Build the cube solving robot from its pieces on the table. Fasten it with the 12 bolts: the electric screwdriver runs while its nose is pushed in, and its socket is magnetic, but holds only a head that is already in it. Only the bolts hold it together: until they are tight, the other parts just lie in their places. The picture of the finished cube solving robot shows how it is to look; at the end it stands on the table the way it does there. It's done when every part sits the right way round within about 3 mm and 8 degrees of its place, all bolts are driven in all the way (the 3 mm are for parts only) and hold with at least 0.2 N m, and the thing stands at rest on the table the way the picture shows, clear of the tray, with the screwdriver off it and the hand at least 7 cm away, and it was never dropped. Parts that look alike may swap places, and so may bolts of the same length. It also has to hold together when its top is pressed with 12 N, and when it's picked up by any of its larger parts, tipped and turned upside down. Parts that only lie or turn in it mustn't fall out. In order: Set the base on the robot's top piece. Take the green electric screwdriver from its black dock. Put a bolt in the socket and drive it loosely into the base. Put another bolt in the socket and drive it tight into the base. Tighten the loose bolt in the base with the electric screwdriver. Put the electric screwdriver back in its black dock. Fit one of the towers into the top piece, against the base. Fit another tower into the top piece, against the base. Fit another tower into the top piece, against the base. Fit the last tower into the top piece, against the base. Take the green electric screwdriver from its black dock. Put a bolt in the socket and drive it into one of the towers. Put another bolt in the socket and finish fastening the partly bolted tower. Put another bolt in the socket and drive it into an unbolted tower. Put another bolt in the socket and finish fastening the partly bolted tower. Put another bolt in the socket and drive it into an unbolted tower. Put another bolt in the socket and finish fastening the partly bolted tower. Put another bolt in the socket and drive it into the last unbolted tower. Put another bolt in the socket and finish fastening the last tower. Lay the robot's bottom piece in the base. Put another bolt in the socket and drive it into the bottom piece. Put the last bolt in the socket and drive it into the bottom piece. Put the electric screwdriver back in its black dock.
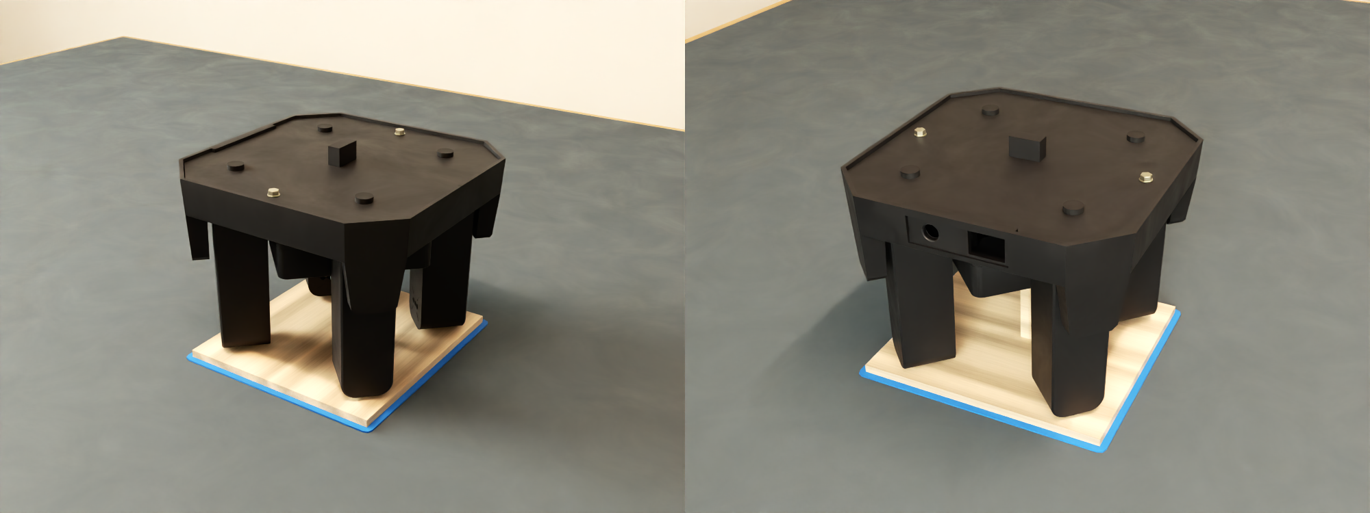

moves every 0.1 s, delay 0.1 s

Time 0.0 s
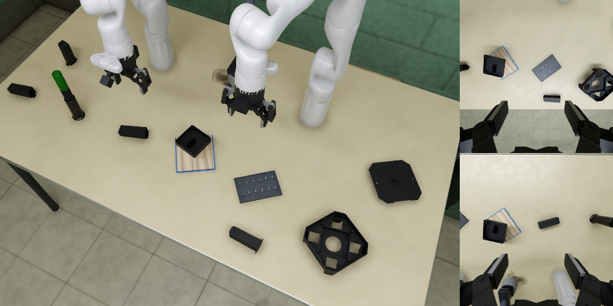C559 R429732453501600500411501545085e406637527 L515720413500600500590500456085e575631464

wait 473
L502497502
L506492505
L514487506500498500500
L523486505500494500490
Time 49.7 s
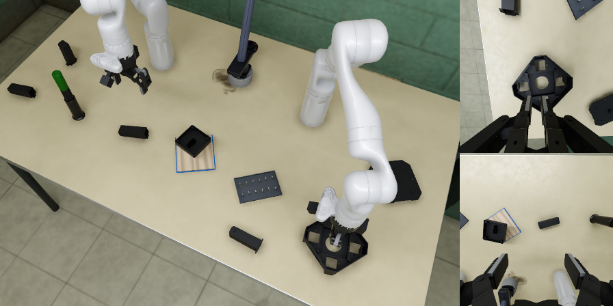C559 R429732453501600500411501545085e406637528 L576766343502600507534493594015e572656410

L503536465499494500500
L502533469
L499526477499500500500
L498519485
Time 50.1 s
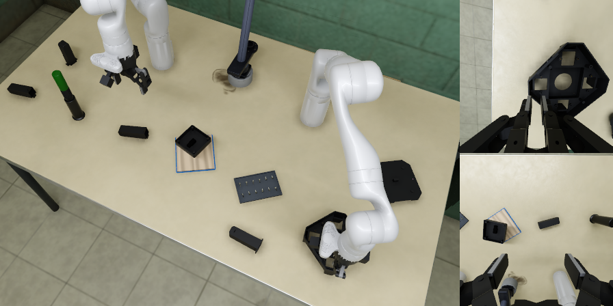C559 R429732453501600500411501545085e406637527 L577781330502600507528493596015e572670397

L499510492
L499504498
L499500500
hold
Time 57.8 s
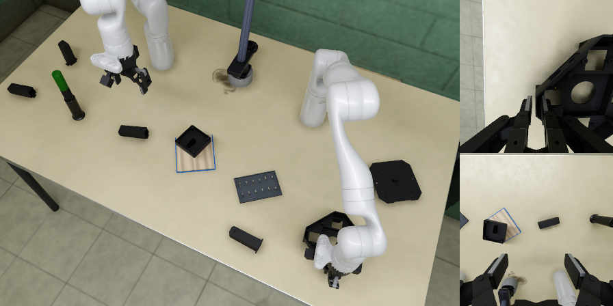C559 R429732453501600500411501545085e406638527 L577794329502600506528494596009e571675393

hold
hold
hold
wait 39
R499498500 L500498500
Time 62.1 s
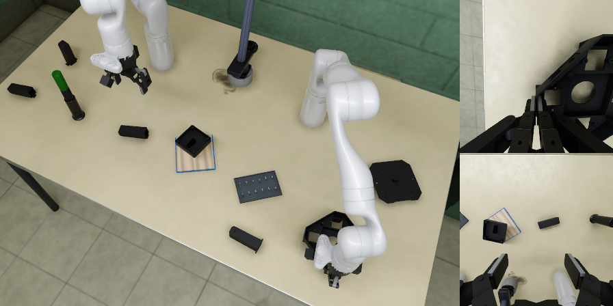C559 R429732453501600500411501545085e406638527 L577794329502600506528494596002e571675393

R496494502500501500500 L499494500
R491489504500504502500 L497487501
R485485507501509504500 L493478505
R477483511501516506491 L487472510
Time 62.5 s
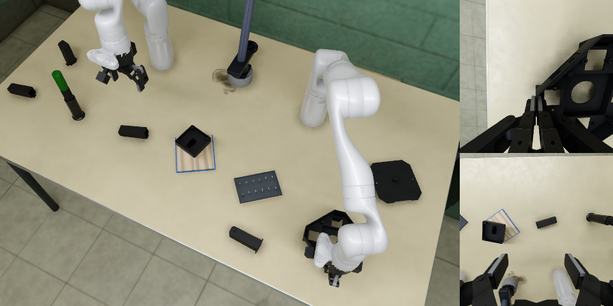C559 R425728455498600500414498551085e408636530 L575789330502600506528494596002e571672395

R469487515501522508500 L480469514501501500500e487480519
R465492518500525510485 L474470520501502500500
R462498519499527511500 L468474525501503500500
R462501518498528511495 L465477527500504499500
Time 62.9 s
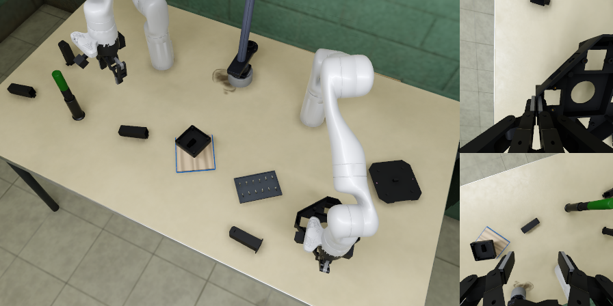C559 R411724462485599503439488578070e414633537 L565776338502600505531494595002e565662405

R461504517498528512500 L462480529501505499500
R462506517497527513500 L461481529501505500500
R463507516495527513500 L461483530501505500500
R464509515494526513494e511498503 L461484530500505500500
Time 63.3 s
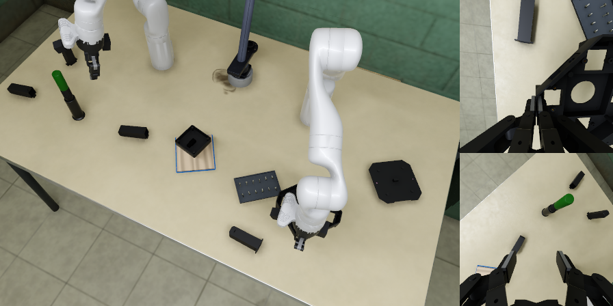C559 R394727470470595508479485597064e418632539 L548768351502600505538494593002e559654416

R466509514494524513500e513498500 L462486530501505500500
R468510514493522512500e513498499 L464488529501504500500
R468514514493520511500 L462489530501505500500
R468517514494517510500 L460489531500505500500e484492522
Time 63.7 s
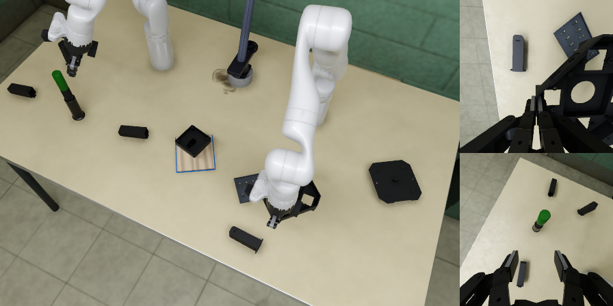C559 R377732477456589513519495598058e422632539 L529762365503600505545495589002e554649426

R470520513495512507500 L461490532501505499500
R474520511497507505500 L461491532501505499500
R481516508499503503500 L460492532501505500500
R489511505 L459492532500505500500
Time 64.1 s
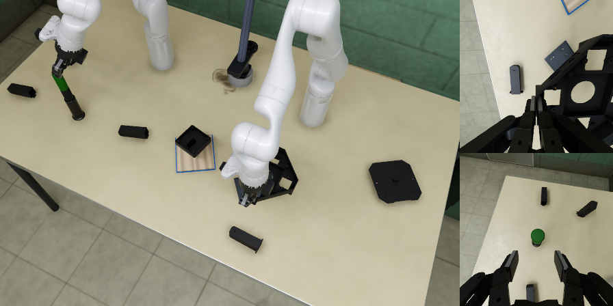C559 R368739481452587514529500596058e420632537 L514759378503600505550494586002e548646434

R496505502 L460492531500505500500
L460493530501505500500
R500500500 L461494531501505500500
L460496532501505500500
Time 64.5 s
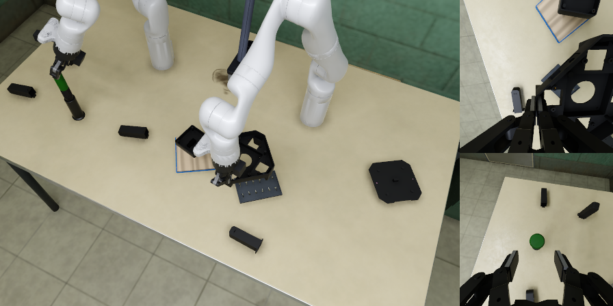C559 R366740482452587514528500596058e419632537 L497756391504600505557494582002e542646440

L458497532500505500500e481504514
L458498532500505500500
L460500532500504500500
L461503531501503500500
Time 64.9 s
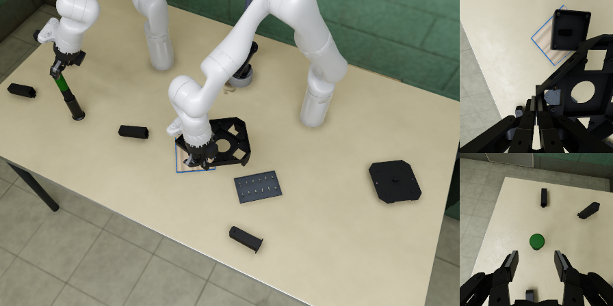C559 R366740482452586514528500596058e419632537 L477755406504600504562494578002e534648446

L461507530501503500500
L462510528
L467516526500501500500
L474521521
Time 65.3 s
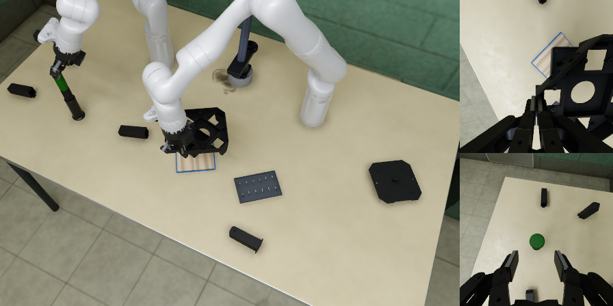C559 R366740482452587514528500596058e419632537 L463760417504600505564494576002e524653448

L481524515
L488524510
L495520506
L498515502e494504503
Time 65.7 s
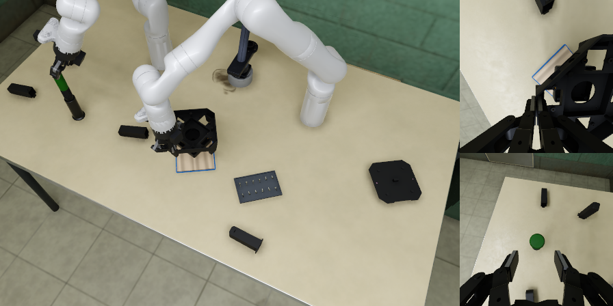C559 R366740482452587514528500596058e419632537 L457770422504600505564494576002e518658449

L499509499
L500505499
L500501500
hold
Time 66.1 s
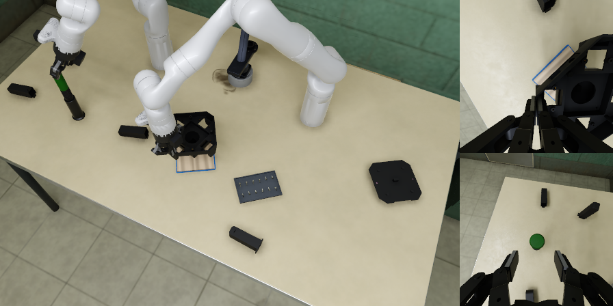C559 R366740482452587514528500596058e419632537 L457773422504600505564494576002e517659450

hold
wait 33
L501500500
L501501500
L500502500500500499500
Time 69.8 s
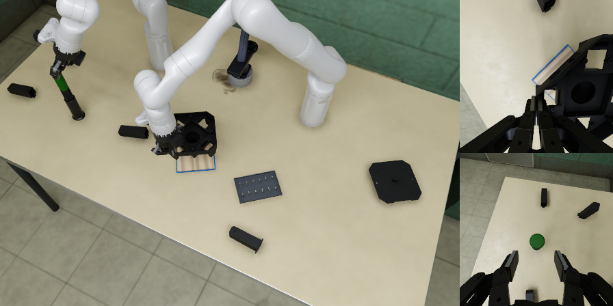C559 R366740482452587514528500596058e419632537 L457773422504600505564494576002e517659450

L500503500
L500504500
L501504499
L500503500501500499500
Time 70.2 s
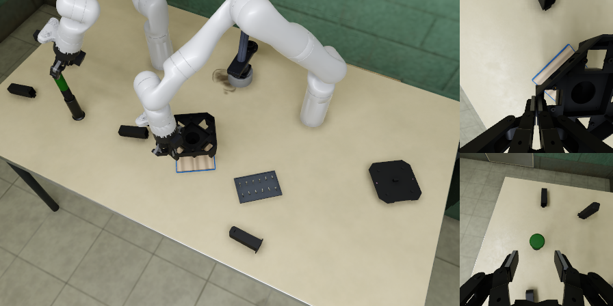C559 R366740482452587514528500596058e419632537 L457774422504600504564494576002e516659449

L500503500
L500502500
hold
hold
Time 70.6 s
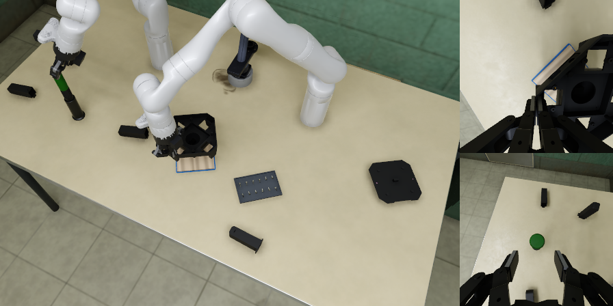C559 R366740482452587514528500596058e419632537 L457775422505600505564493576002e515660449

hold
hold
L500500500
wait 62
L500500500
L500501500
hold
L501501500
L500501500
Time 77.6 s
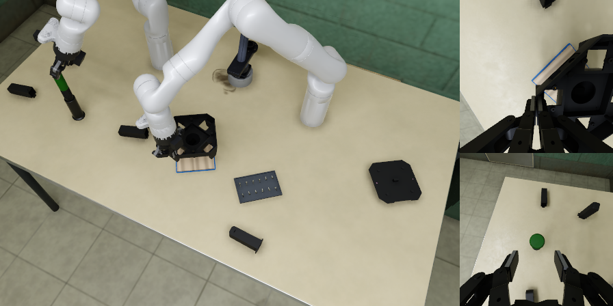C559 R366740482452587514528500596058e419632537 L457776422505600505564493576002e515660449

hold
hold
L500500500500500500514
L500500500500500500507
hold
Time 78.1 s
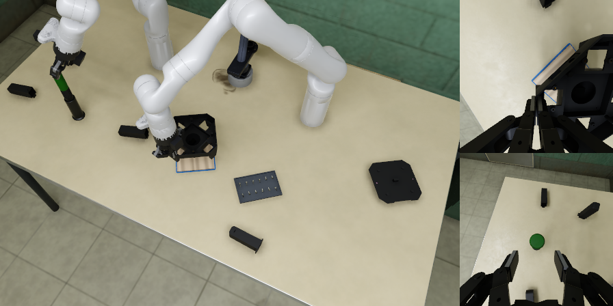C559 R366740482452587514528500596058e419632537 L457776422505600505564493576020e515660449

hold
hold
hold
hold
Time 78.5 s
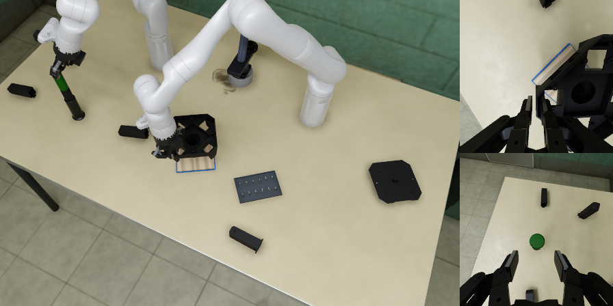C559 R366740482452587514528500596058e419632537 L457776422505600505564493576013e515661449

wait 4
L500498500
L500496500
L499490499
L500484499
L505479497
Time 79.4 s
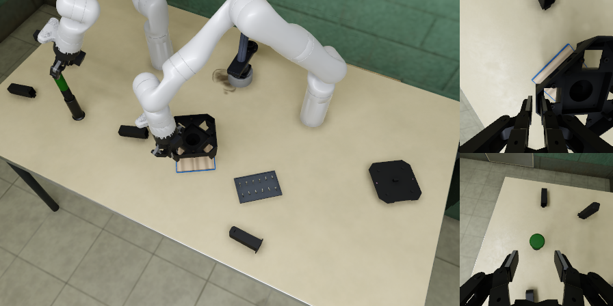C559 R366740482452587514528500596058e419632537 L457772421505600505564493576013e516659449

L511477495500502500500
L521481492499505501500
L531487491499509501497
L539497490500511501507
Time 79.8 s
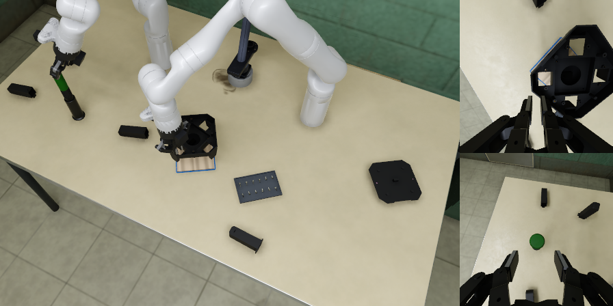C559 R366741482452587514528500596058e419632537 L466764418504600504570494571013e525652449

L543505490500513501500
L544512490500515502500
L544514489499515502500
L545517489499515502500
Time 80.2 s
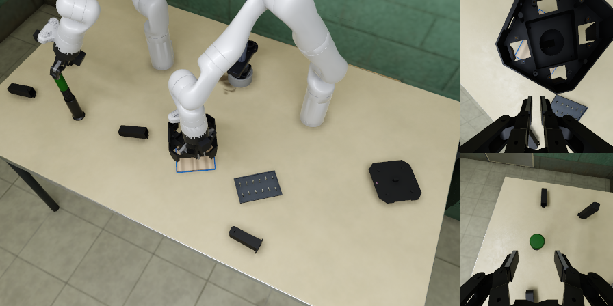C559 R366741482452587514528500596058e419632537 L485768414503600502584496555012e538646447

L544520490499515501500
L542522490499515501500e518495493
L541524490499515502500
L539527490499513502500
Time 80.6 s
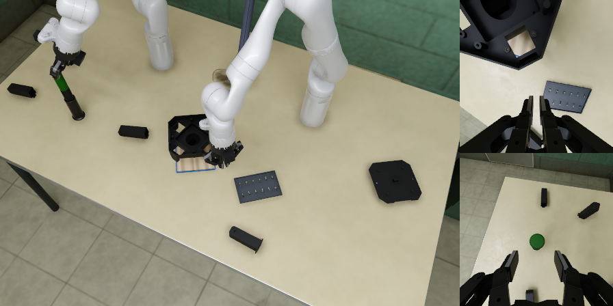C559 R366741482452587514528500596058e419632537 L503778409501600501594499534010e546643443

L535530490499511501500
L530532492499508500503
L525532494500505500503
L516527497500503500503
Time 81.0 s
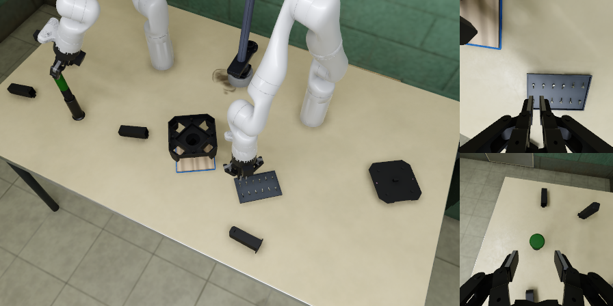C559 R366741482452587514528501596058e419632537 L516792406500600500598500521013e549646434

L509521498500501500495
L503513499
L502508499
L499503499
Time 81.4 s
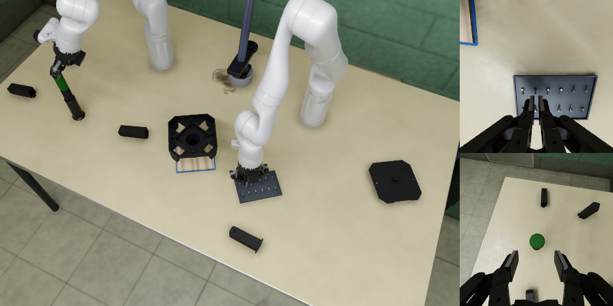C559 R366740482452587514528501596058e420632537 L519798405500600500598500520006e547649430

L499502500
hold
hold
hold
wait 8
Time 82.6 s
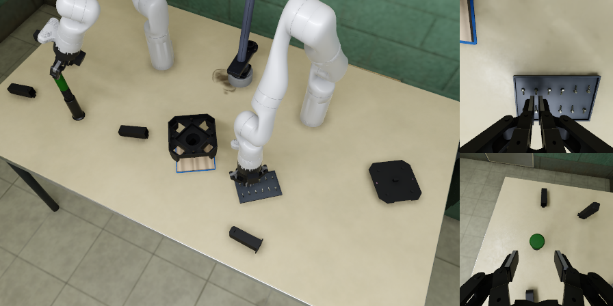C559 R366740482452587514528500596058e419632537 L518799405500600500598500521006e546650430

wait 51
L500501500
R498504501 L500502500
R495509502 L500503500
R491516504 L500504500
R489520504499500500494 L500505500
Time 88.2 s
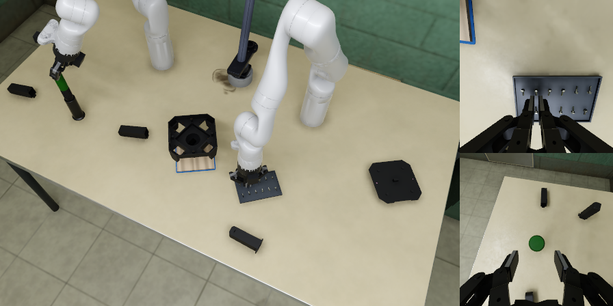C559 R364744482452586514528500596058e418633536 L518800405500600500598500521006e546650429

R488523505 L500505500
R489521503 L500505500
R492516503 L501504500
R495509502500500500500 L500504500
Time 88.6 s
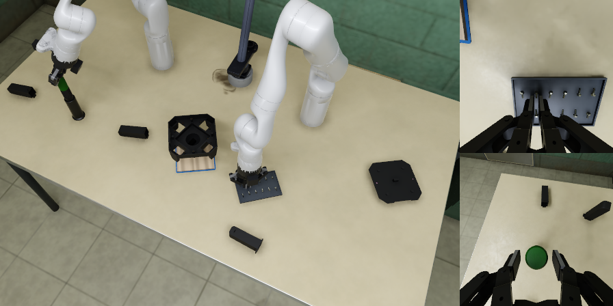C559 R359753484452587513528501596052e414634532 L518802405500600500598500520006e545651428

R498504501
hold
R500500500
R500500500500500500460
R500500500500500500460
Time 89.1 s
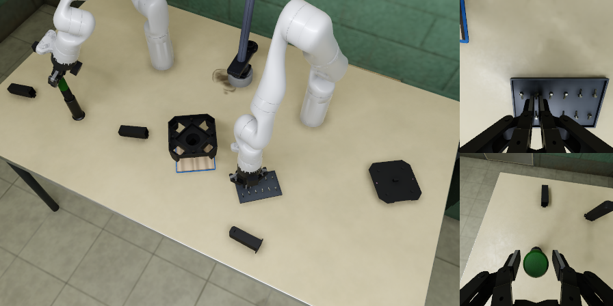C559 R359754484452587514528501596052e413635531 L518802405500600500598500521006e544652427

R500500499500500500460
R500500500500500500460
R500500500500500500469
hold
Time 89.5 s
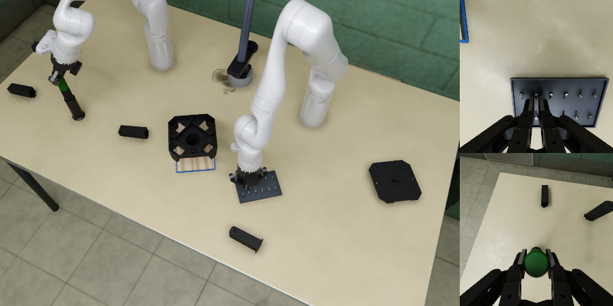C559 R359754484452587514528501596031e413635531 L518802405500600500598500521006e544652427

hold
L500500500500500500495
hold
hold
hold
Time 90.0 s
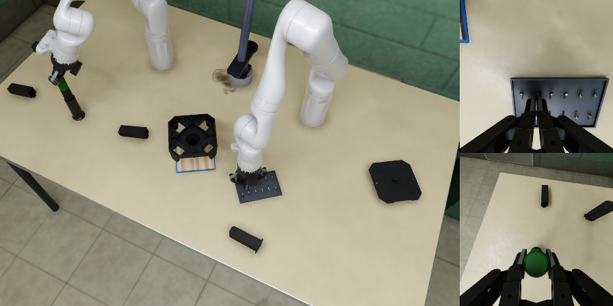C559 R359754484452587514528501596031e413635531 L518802405500600500598500521002e544652427

hold
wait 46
R500499500 L500499500e497499504
R500496500 L500497500
R500490501 L498493499
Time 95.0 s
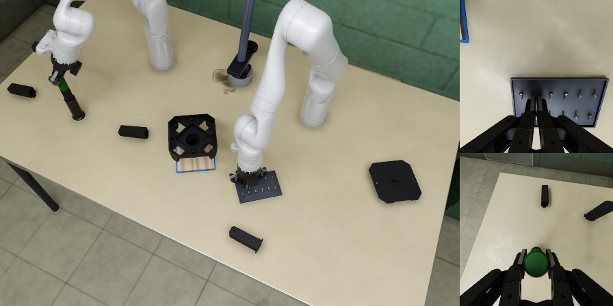C559 R359754484452587514528501596031e413635531 L518802405500600500598500521002e544651428

R500482501 L495489496500499501500
R500474500 L491487494502497504500
R501466499 L489487491505495507500
R501459499 L487489490507493511500
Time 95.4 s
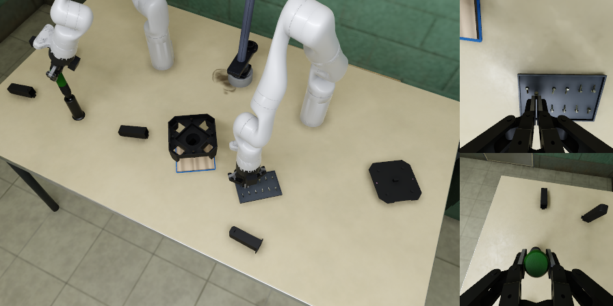C559 R359743485452587514528501596031e418633537 L515797403495600503597505525002e549650428

R501454499 L484492488509491515500
R504453497500500500500 L484495489512489517500
R511455494500499500500 L484495489514488519500
R520460489500497499500 L483494489516487521500
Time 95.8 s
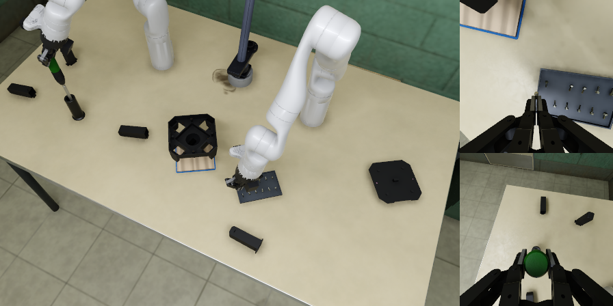C559 R361726484452587513528501596031e424631543 L509794399475596513590518538002e567654414

R531466483501494498500 L482492489518486522500
R539474479501489497500 L481490490520487522500
R544481476501485496500 L480488493522487522500e554547460
R546486475501482495500 L481487497523488521500
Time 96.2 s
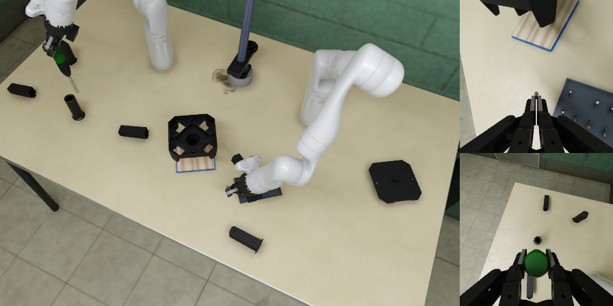C559 R375713476454589508516499599031e428631546 L501791395445578529573530561002e589669397

R548490474501480494500 L483486502524489521500
R549491474500480495500 L487485507525490521500
R549492474500480496500 L492484512526492520500
R548493474500480496500 L498485517526494519500
